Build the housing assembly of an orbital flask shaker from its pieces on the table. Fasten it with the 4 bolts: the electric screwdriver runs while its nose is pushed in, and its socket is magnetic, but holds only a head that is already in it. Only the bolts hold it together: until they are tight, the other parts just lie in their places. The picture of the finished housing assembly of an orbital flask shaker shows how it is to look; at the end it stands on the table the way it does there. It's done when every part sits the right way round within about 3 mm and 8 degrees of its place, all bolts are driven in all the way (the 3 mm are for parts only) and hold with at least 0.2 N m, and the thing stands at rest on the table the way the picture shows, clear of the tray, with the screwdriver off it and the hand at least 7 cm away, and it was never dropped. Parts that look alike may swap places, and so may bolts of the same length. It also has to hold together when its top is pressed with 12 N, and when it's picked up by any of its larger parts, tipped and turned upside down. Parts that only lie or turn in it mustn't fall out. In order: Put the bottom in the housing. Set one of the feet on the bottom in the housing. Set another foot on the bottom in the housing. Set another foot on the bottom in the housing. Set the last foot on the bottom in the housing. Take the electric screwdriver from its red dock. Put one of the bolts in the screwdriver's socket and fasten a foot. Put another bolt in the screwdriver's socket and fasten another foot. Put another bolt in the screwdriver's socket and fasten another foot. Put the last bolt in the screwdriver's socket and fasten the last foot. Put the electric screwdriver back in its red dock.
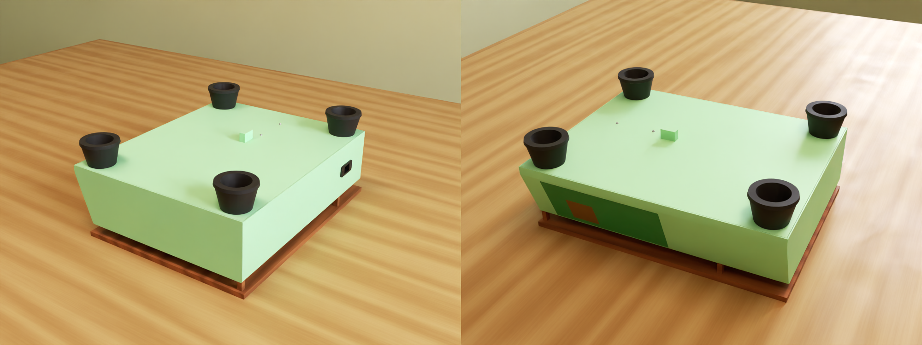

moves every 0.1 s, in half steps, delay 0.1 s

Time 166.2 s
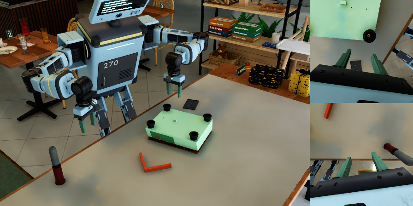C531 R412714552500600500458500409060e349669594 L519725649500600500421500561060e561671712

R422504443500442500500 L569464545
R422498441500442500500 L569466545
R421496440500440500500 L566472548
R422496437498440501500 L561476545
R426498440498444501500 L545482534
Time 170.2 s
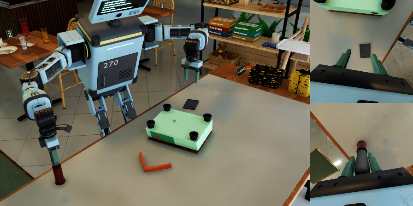C531 R378734526500600500549500413033e344673596 L544714665500600501421499561060e566665739

hold
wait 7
R499498503
R499484503
R501464502
R503440501
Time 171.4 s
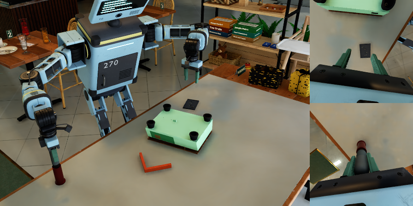C531 R378734526500600500549500413032e344673596 L544714665500600501421499561060e566665739

R503424501
R500418500
R500420500
R501422502
R503424501
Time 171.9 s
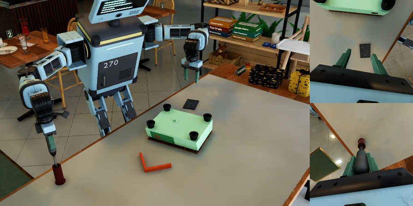C531 R378714527500600500549500413032e343667596 L544714665500600501421499561060e566665739

R502438499
R499458496
R499478496
hold
hold
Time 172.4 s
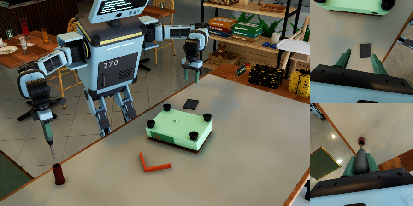C531 R378701526500600500549500413032e345662595 L544714665500600501421499561060e566665739

hold
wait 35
B500500503
B502500512
B505500526
B507500541
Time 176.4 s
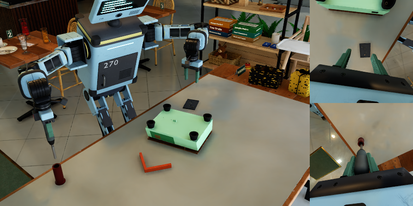C531 R381701526500600500550500413032e347662593 L544714667500600501420499560060e566665740

B509500553
B510501562
B511501569
B511501571
B512500572
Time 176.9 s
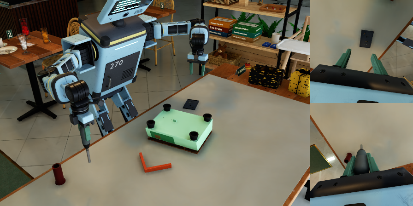C531 R424701517500600500567500425032e378662577 L555714689500600501409499542060e562665766

B511500569
B510501564
B509501555
B507500543
B505500529
